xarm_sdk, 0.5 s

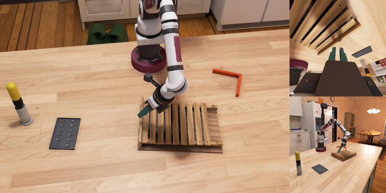R 397 -80 96, -27 -41 -87, 58 -79 19, 12. Camera 1131 -171 995, -67 9 -74, 13 99 0
arm.set_servo_cartesian([396.8, -79.7, 95.8, 167.4, 26.8, 30.4])
arm.set_gripper_position(129)

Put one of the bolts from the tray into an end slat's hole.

arm.set_servo_cartesian([390.4, -170.9, 92.6, 167.3, 39.9, 48.4])
